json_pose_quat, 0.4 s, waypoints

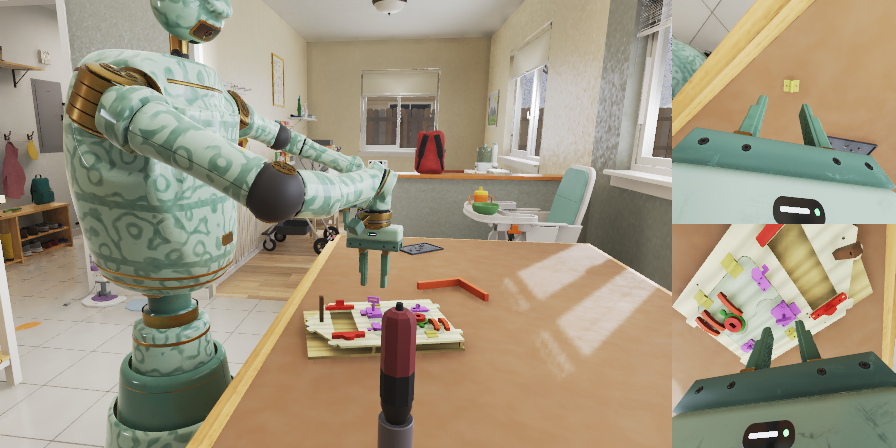R 482 -14 101, 0 -1 -100, -98 18 0, 32. L 364 633 79, 0 0 -100, 77 63 0, 46. Base. Camera 537 -912 410, -15 97 -20, 99 15 0
{"right": {"position": [0.482, -0.014, 0.101], "rotation": [0.002, 0.641, -0.768, 0.001], "gripper": 0.032}, "left": {"position": [0.364, 0.633, 0.079], "rotation": [0.002, 0.428, 0.904, -0.002], "gripper": 0.046}, "base": [0.000, 0.000, 0.000]}

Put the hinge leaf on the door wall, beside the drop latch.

{"right": {"rotation": [0.003, 0.641, -0.768, 0.000]}, "left": {"position": [0.366, 0.639, 0.065], "rotation": [-0.001, 0.040, 0.999, -0.001], "gripper": 0.033}, "base": [0.000, 0.001, 0.000]}
